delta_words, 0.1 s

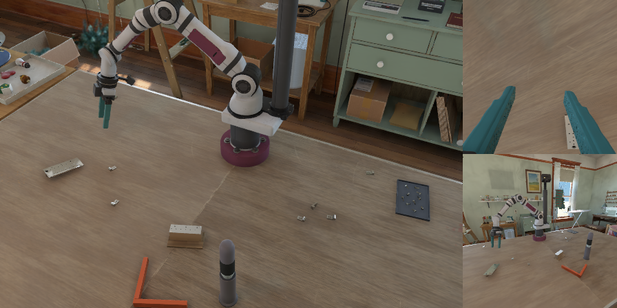R -458 877 1168, -26 95 -15, 44 -2 -90, 60. Camera 1718, -1 67 75, 100 1 0

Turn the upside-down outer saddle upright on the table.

R left 10 down 2 away 51 cw 12
